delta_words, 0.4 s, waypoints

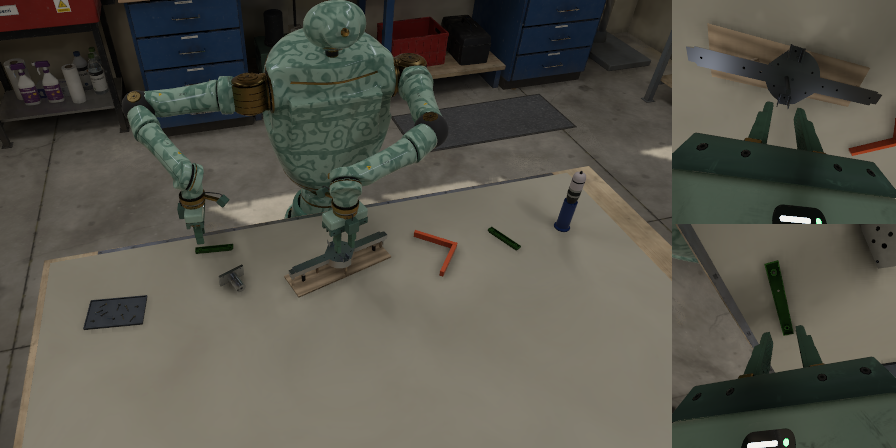R -389 1098 1186, 0 100 0, 15 0 -99, 34. L 23 1041 1086, 0 100 0, 86 0 51, 30. Base. Camera 1159, 0 66 75, 100 0 0

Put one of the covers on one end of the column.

R right 1 L up 5 tipaway 0 B500501500
